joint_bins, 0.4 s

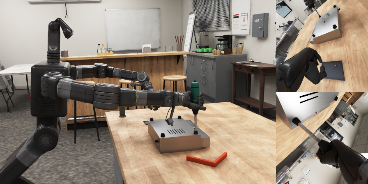R joints 92 53 -97 84 0 -15 -4, 734 -307 978, 93 -35 -8, 33 92 -19, 0, tips 37 66 101, 19 34 73, 5 32 73, -9 28 70, -20 27 69. L joints 92 45 -95 78 111 -50 -39, 586 192 840, 0 -1 -100, -47 88 -1, 4, tips 18 -33 106, 18 -61 108, 6 -43 74, -10 -40 66, -21 -39 59. Torso joints 226. Base. Camera 179 -1571 1303, 17 97 -19, 98 -18 -4

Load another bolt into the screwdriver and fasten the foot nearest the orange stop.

128 127 128 128 128 127 128 0 128 128 128 128 128 128 129 128 128 128 128 128 128 128 128 128 128 128 128 128 128 128 9 128 128 128 128 128 128 128 128 128 128 128 128 128 128 128 128 128 128 128
